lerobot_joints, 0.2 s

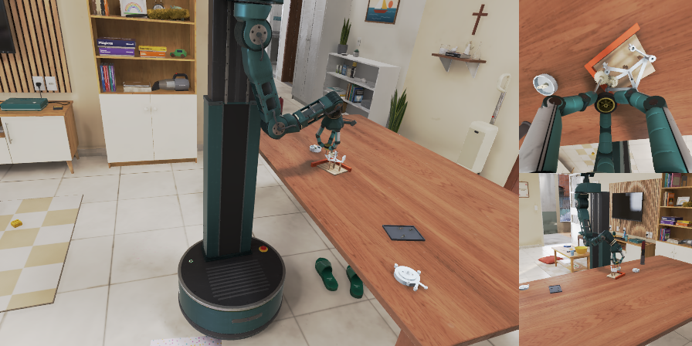R joints -91 13 104 30 -81 148, -1 423 105, -13 3 -99, 63 -77 -11, 29, tips 0 -22 151, 20 12 150, -19 11 150. Torso joints 687. Base. Camera 1209 -385 627, -83 33 -44, 33 94 8
{"j1.pos": -91.0, "j2.pos": 13.4, "j3.pos": 104.0, "j4.pos": 30.2, "j5.pos": -81.3, "j6.pos": 148.1, "grip.pos": 19, "thumb_x.pos": 0.0, "thumb_y.pos": -22.5, "thumb_z.pos": 150.6, "index_x.pos": 19.9, "index_y.pos": 11.5, "index_z.pos": 150.5, "middle_x.pos": -19.2, "middle_y.pos": 11.1, "middle_z.pos": 150.5, "t1.pos": 686.8, "forward.pos": 0.0, "left.pos": 0.0, "turn_left.pos": 0.0}

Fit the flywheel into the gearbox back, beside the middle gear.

{"j1.pos": -91.1, "j2.pos": 13.4, "j3.pos": 103.9, "j4.pos": 30.1, "j5.pos": -81.1, "j6.pos": 148.2, "grip.pos": 9, "thumb_x.pos": 0.0, "thumb_y.pos": -5.5, "thumb_z.pos": 141.8, "index_x.pos": -1.0, "index_y.pos": -3.5, "index_z.pos": 137.5, "middle_x.pos": 0.8, "middle_y.pos": -0.9, "middle_z.pos": 139.4, "t1.pos": 686.8, "forward.pos": 0.0, "left.pos": 0.0, "turn_left.pos": 0.0}
